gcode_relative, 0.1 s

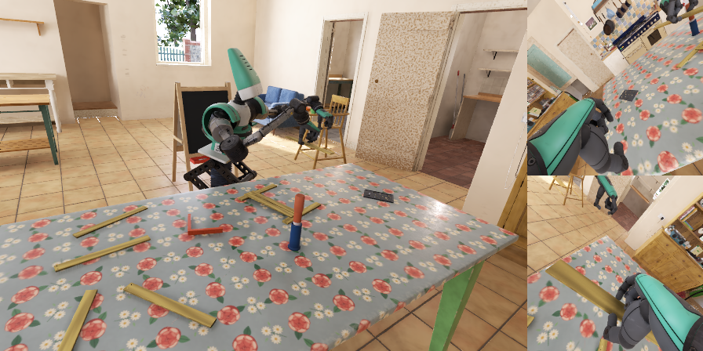R 528 -194 1025, -2 0 -100, 51 86 -1, 15, tips 17 26 107, 18 67 107, 6 45 63, -10 43 56, -22 42 51. L 548 239 1009, 21 -14 -97, -79 55 -26, 24, tips 17 -19 106, 17 -74 107, 6 -43 74, -10 -40 67, -21 -39 59. Base. Camera 800 -1568 1424, -30 87 -38, 93 35 6

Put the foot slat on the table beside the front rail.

T1 G91 G1 X0.0 Y0.0 Z0.0 A0.0 B0.0 C0.0 S0.2
T2 G91 G1 X0.0 Y0.0 Z0.0 A0.0 B0.0 C0.0 S24.1
M100 (base) -9.6 -5.7 -1.7
